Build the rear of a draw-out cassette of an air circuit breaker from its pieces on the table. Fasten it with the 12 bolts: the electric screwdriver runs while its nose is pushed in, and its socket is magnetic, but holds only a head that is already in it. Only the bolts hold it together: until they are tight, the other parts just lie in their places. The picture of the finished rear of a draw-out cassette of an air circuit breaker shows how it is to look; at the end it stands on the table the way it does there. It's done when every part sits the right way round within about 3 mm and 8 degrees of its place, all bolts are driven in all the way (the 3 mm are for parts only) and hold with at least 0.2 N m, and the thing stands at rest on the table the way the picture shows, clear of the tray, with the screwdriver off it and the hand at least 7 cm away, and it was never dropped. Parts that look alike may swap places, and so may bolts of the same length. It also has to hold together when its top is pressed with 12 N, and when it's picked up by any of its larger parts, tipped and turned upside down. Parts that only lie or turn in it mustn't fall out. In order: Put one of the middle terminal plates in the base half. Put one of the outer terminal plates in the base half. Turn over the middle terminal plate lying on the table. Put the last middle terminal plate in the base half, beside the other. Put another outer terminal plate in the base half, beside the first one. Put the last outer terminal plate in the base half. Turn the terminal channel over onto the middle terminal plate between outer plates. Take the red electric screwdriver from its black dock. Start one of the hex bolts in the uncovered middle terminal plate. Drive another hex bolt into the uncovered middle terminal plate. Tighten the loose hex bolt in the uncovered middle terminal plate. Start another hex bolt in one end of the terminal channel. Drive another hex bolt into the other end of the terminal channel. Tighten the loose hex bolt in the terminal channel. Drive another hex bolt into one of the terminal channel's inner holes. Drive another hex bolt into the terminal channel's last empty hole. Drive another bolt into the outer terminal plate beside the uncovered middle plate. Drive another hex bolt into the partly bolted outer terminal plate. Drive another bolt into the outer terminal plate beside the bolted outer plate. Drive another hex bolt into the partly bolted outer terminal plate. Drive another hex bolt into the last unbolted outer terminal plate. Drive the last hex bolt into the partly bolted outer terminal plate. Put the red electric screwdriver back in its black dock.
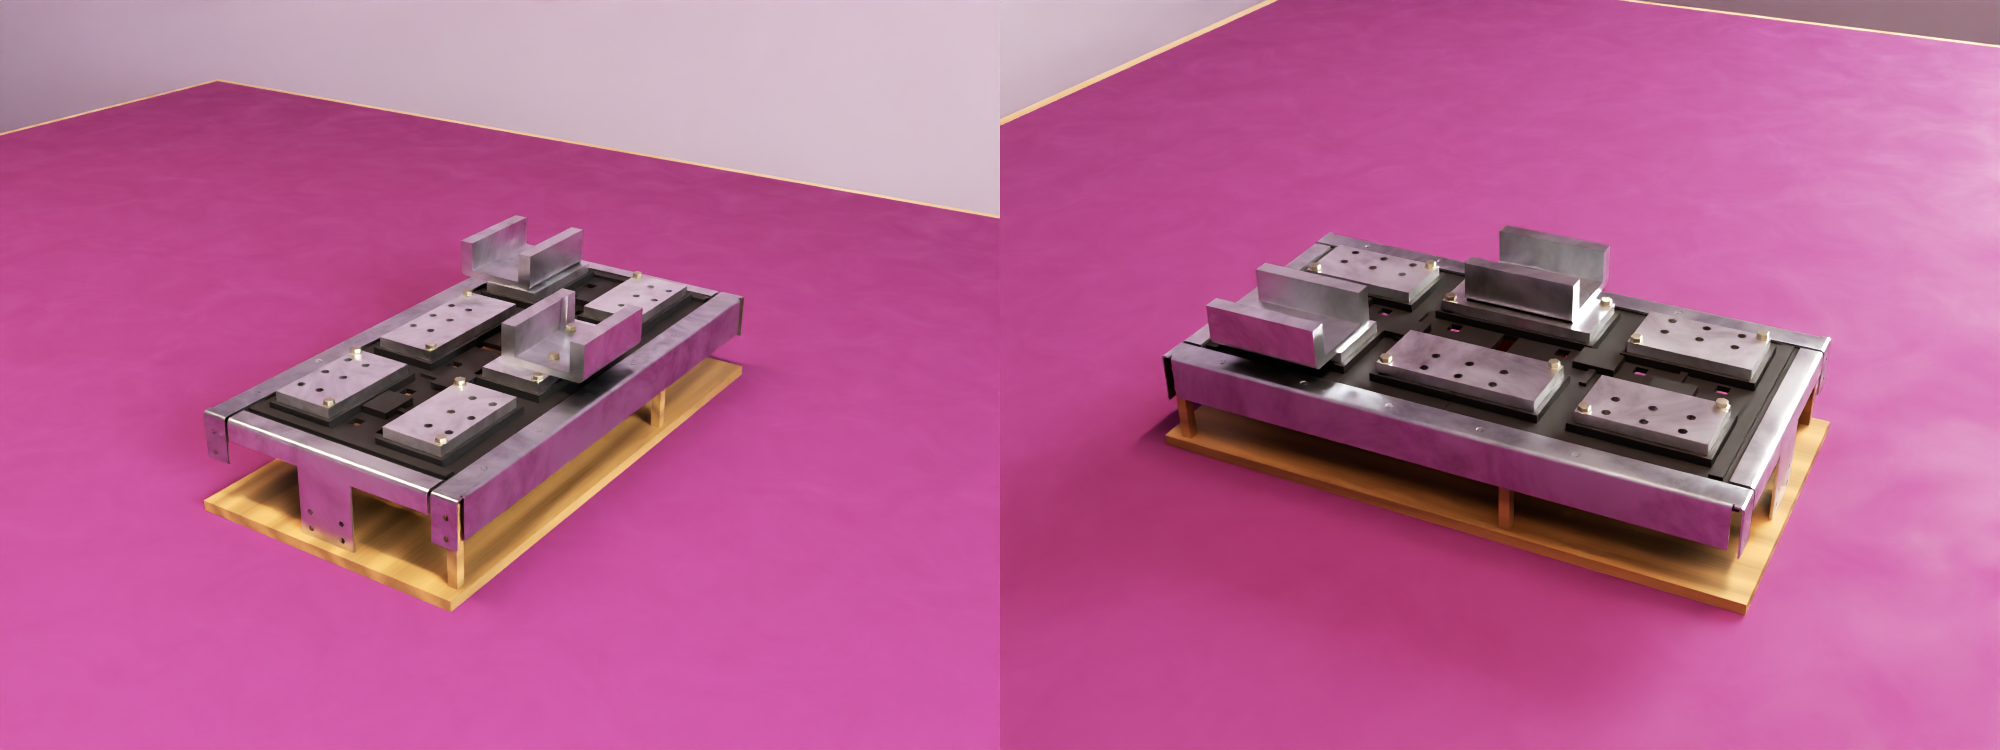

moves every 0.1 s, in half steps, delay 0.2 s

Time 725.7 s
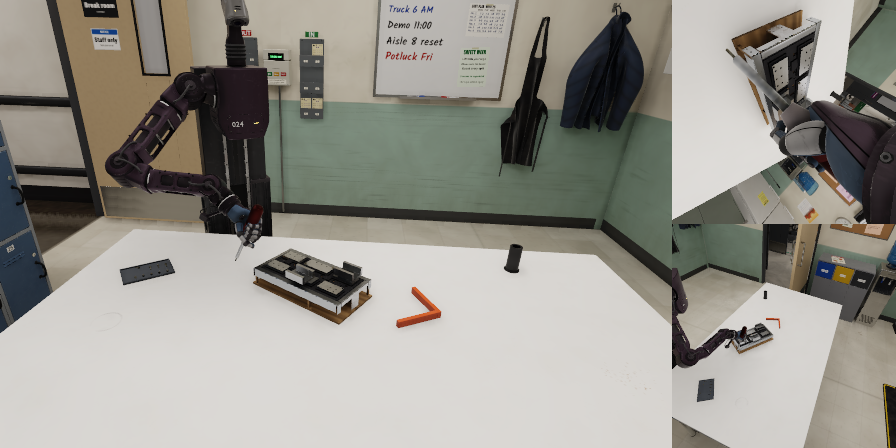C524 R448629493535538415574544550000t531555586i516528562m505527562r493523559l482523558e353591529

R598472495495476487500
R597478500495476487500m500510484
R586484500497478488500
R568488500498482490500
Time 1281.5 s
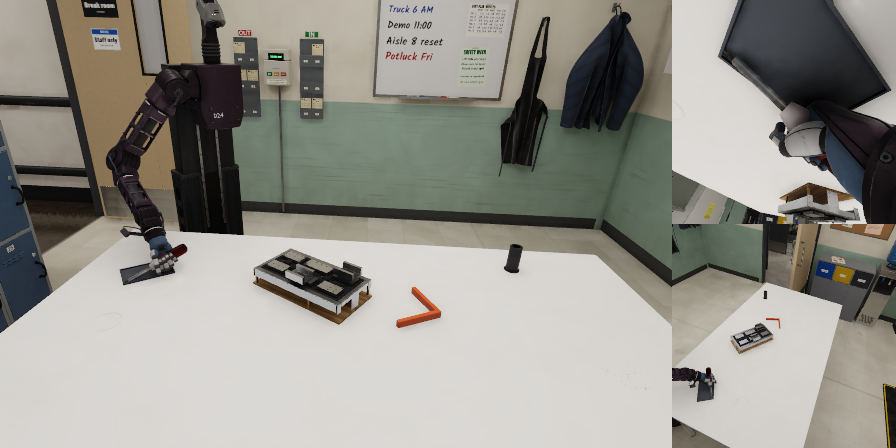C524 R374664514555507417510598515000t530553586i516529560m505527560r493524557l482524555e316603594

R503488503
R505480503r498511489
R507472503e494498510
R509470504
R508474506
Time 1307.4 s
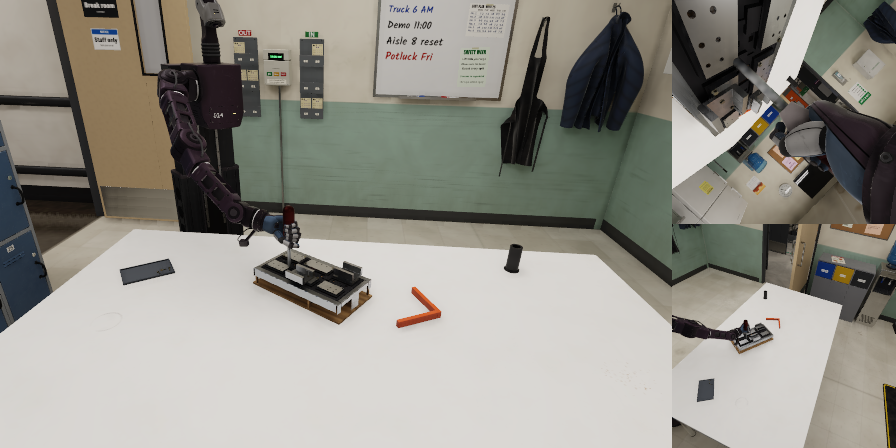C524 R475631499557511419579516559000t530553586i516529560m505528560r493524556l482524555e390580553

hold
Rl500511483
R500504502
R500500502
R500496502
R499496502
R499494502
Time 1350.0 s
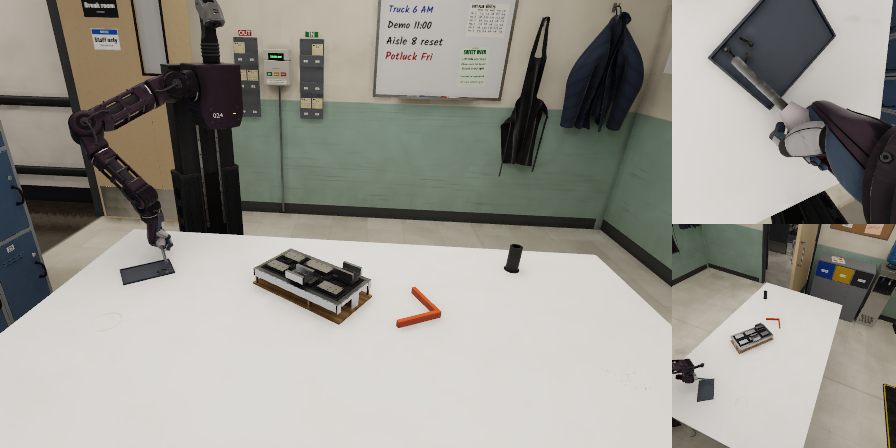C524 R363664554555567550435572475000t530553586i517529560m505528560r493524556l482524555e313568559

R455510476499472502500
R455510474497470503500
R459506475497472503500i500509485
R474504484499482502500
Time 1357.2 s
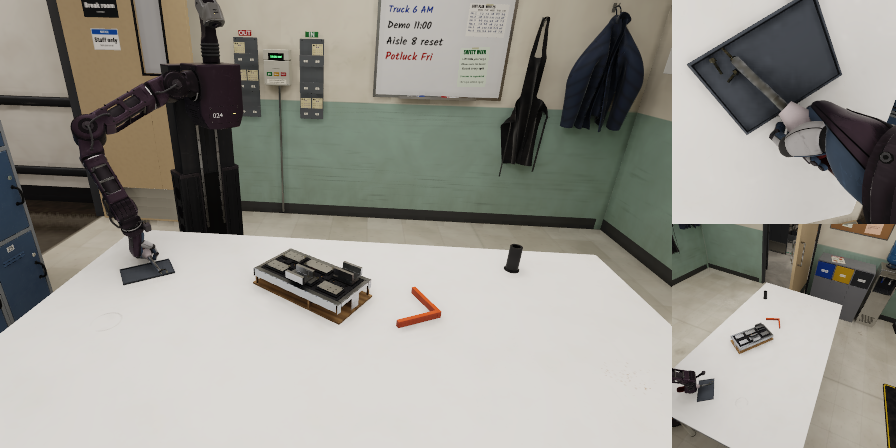C524 R353669547546560565450578463000t530553586i517529560m505528560r493524556l482524555e313571559

R499498504504504493500
R501498504505506488500
R504498501504504489500
R504498499502502491500
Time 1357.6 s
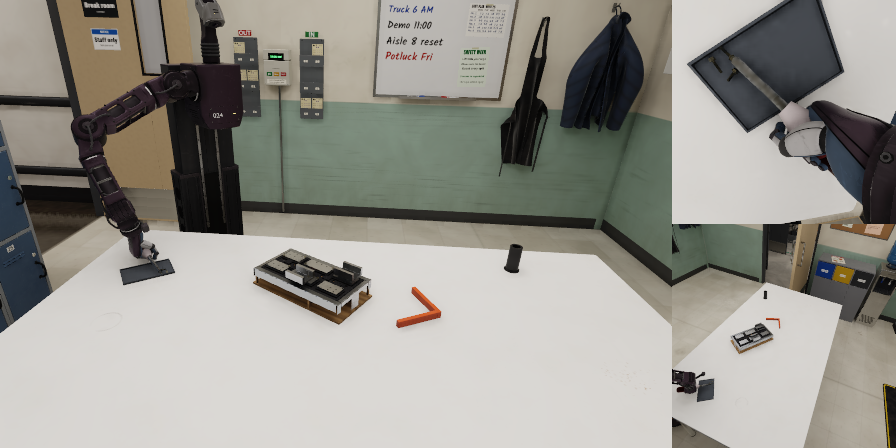C524 R353669548550556566452581467000t530553586i517529560m504528560r493524556l482524555e313572560

R504496499503502495500
R502496500503502497500
R500496502
R499498504501502498500i500509486
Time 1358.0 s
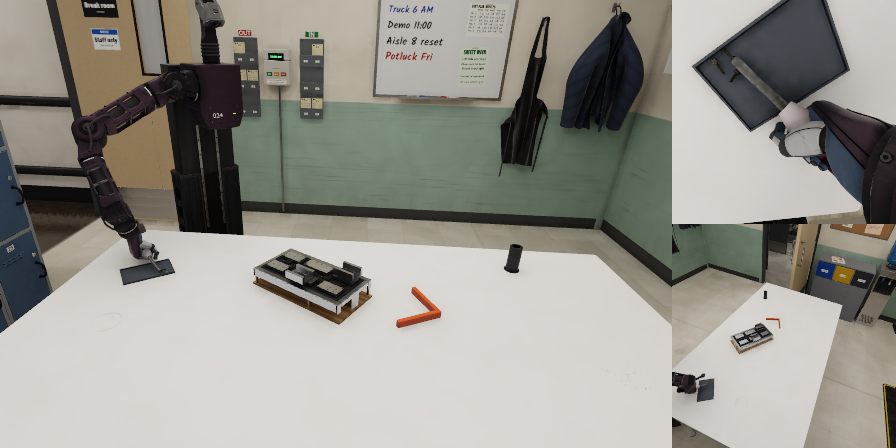C524 R353669548554551566456585470000t530553586i517529560m504528560r493524556l482524555e313573560

R501498504504504493500
R502496501507504488500
R504496501508504490500m500510490
R504496501505504495500
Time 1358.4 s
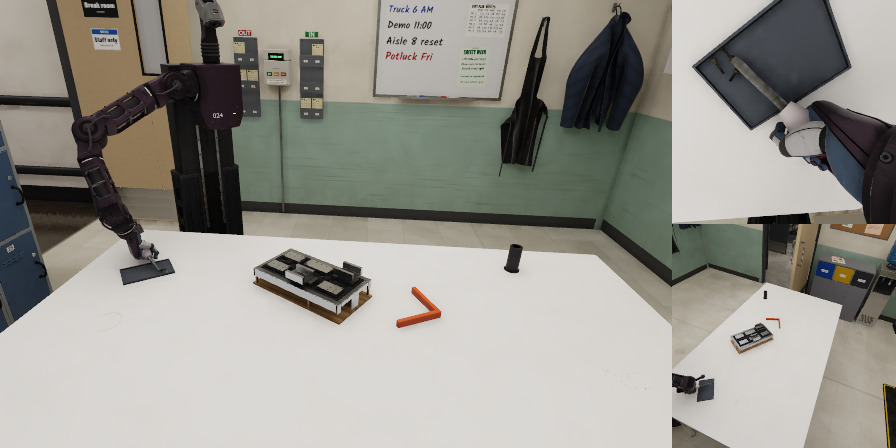C524 R353668548558547567459587473000t530553586i516529560m504528560r493524556l482524555e313573561

R504496499503504497500i501509486
R502496500503502497500
R500498502
R499498504501500498500
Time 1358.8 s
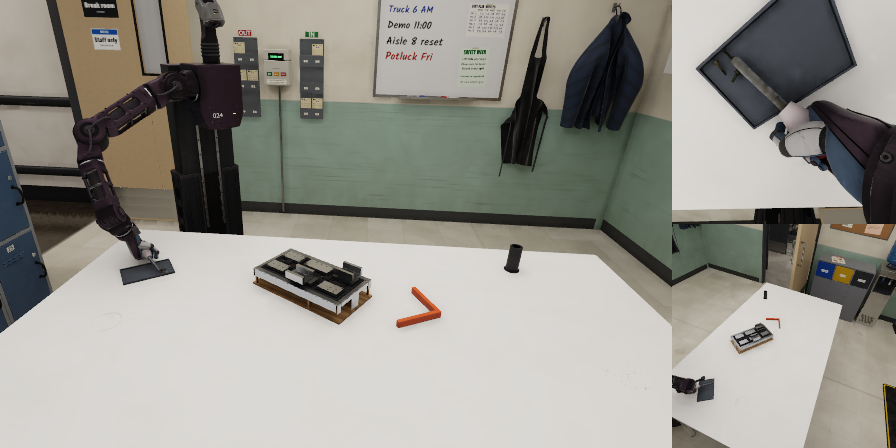C524 R354668548561541567463590478000t530553586i516529560m504528560r493524556l482524555e313575561

R501498504504502493500
R502496501507504488500
R504496501508504490500
R504496499505504495500
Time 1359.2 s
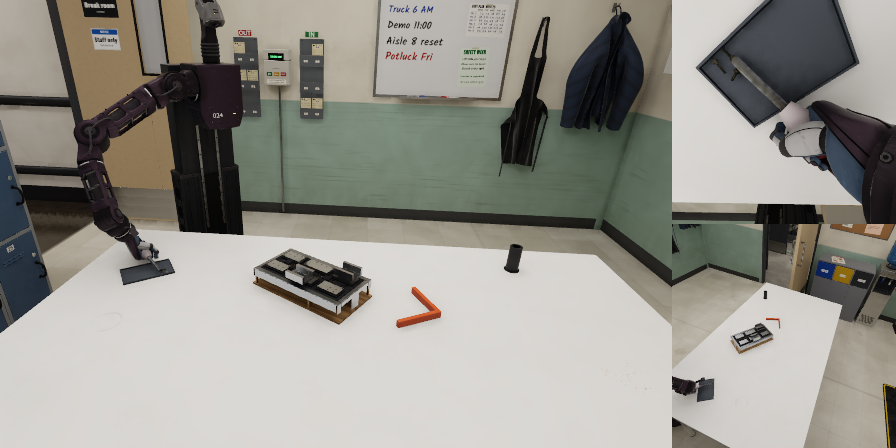C524 R354668548564536568467593481000t530553586i516529560m504528560r493524556l482524555e314576562

R504496499503504495500
R504496499505502495500
R502496500505502497500
R502496500503502497500i502509486
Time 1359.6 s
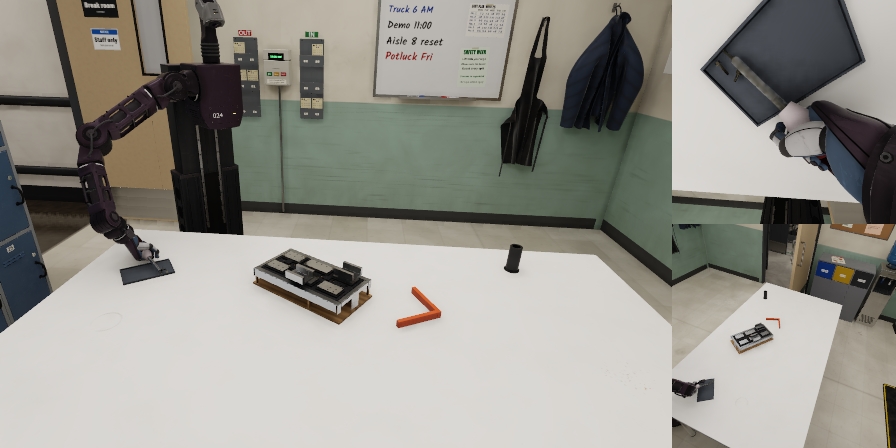C524 R355667548567530567472595486000t530553586i516529560m504528560r493524556l482524555e314578563

hold
R502498501m500510490
hold
hold
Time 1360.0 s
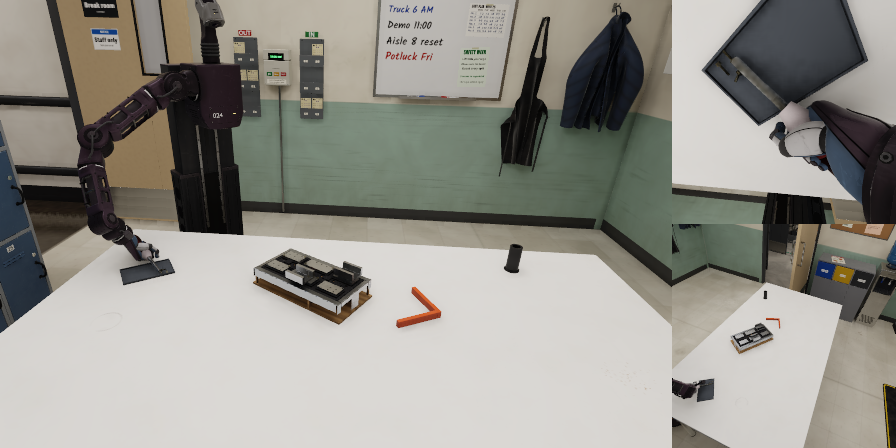C524 R355667548569527567474596488000t530553586i517529560m504528560r493524556l482524555e315579563

Re492536535
hold
hold
hold
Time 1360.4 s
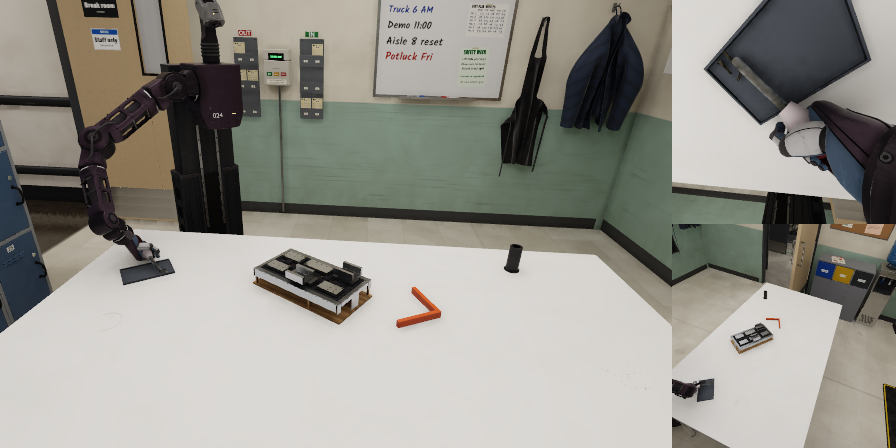C524 R355666548569526568474596489000t530553586i517529560m505528560r493524556l482524555e315581565

hold
hold
Ri501509485
hold
hold
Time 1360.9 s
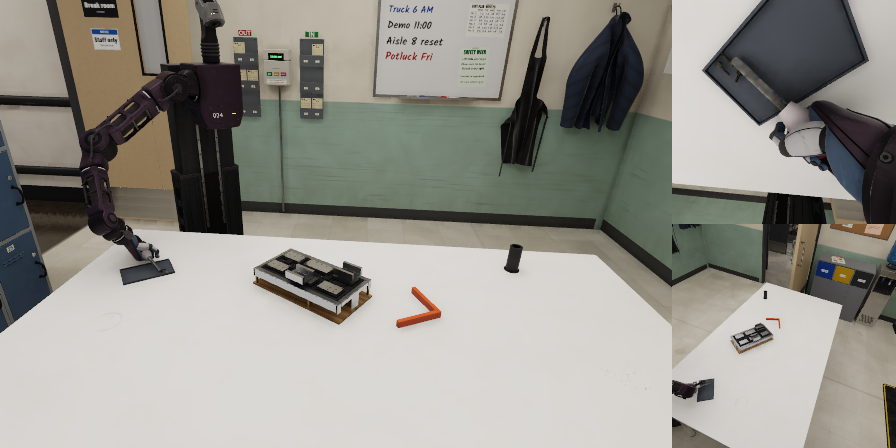C524 R355667548569527567474596489000t530553586i517529560m505528560r493524556l482524555e314583568

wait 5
R500498502500500502500
R501498504
R501498506
R504496507
R503496505502502500500
R503496503503504497500
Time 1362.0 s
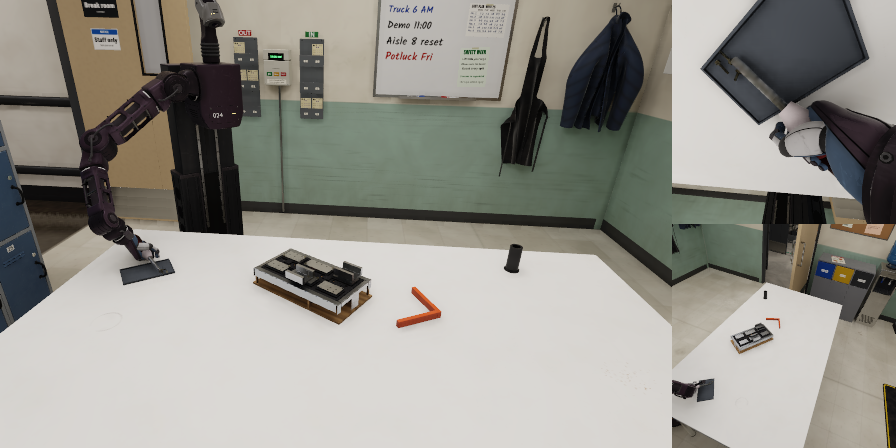C524 R355667548569527568474596489000t530553586i516529560m505528560r493524556l482524555e314583568

R502496501503504497500
hold
hold
hold
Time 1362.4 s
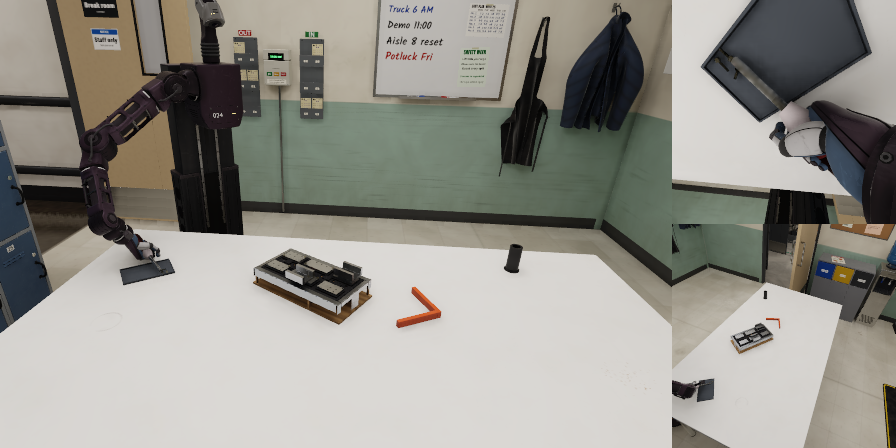C524 R356666549570524567475596492000t530553586i516529560m505528560r493524556l482524555e314584568

hold
hold
Ri501509486
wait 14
R502498501
R506500501497498503500
R508498500
R508496500498500500500r499511490
R506494499501502498500
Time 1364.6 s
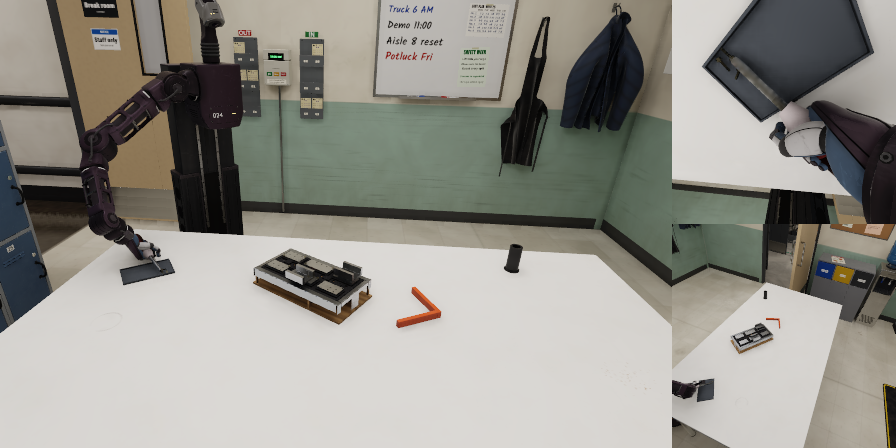C524 R356666549570525567475596491000t530553586i516529560m505528560r493524556l482524555e314584568

R504496499505502497500
hold
R500498502
R500498502501502496500
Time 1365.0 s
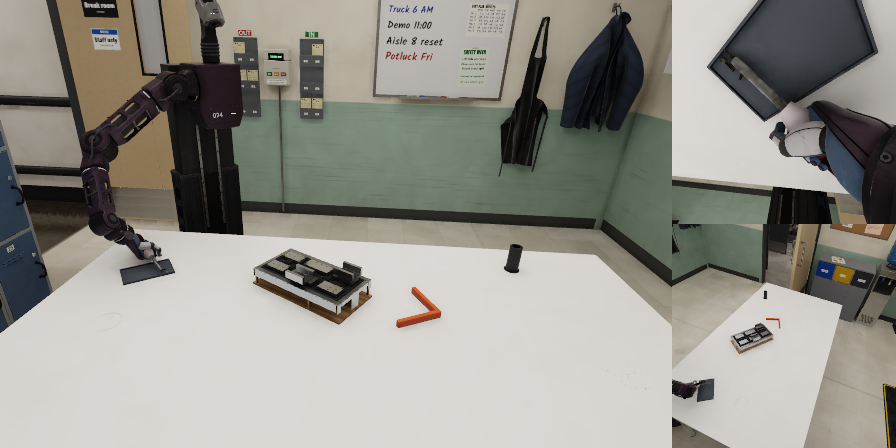C524 R357665549571522567477597493000t530553586i516529560m505528560r493525557l482524555e314584568

R500496502506504490500
R500496502507504488500
R502496501506502490500r498511489
R504496499505502495500
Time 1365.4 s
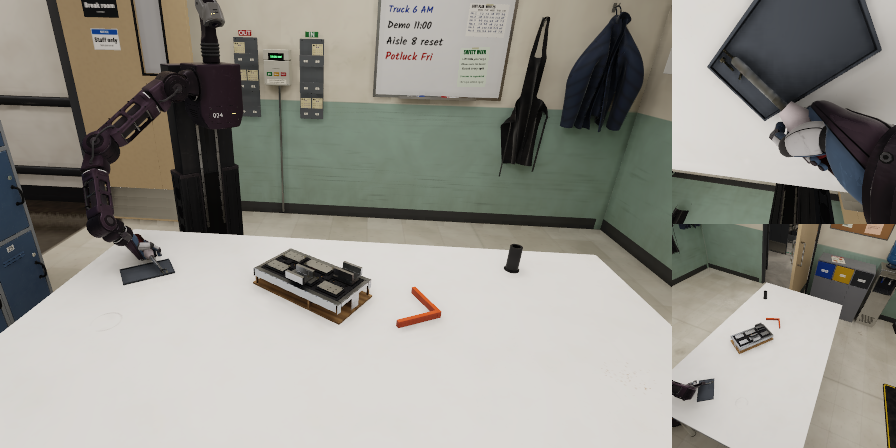C524 R357665549573517566481598496000t530553586i516529560m505528560r493525557l482524555e315586568

R506496499505502497500
R504496499505502497500l500511484
R504496499505502495500
hold
